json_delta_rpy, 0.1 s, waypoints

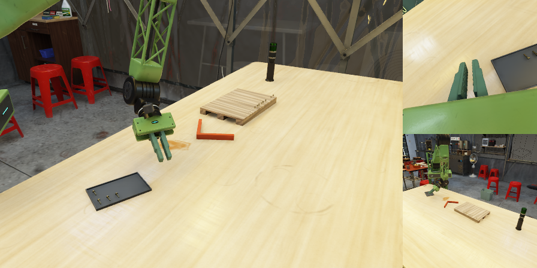R 605 -98 63, 14 -82 -56, -99 -16 0, 12. Base. Camera 497 -801 506, 25 85 -45, 96 -28 0

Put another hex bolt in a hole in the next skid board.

{"arm": {"position": {"x": 0.0, "y": 0.6, "z": 0.8}}, "base": {"forward": -18.6, "left": -16.4, "turn_left": 1.5}}
